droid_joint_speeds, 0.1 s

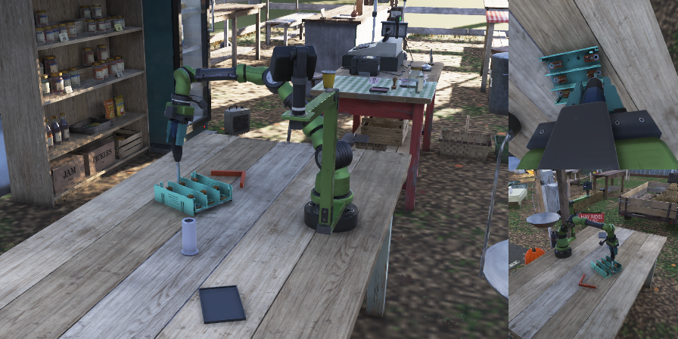R joints 28 46 42 58 -44 93 -90, 550 -27 201, 9 22 -97, 92 -40 0, 37. Camera -346 1702 771, 32 -89 -33, -94 -34 1

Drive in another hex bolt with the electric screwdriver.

[0.02, 0.01, 0.00, 0.07, 0.03, -0.09, 0.04, 0.71]
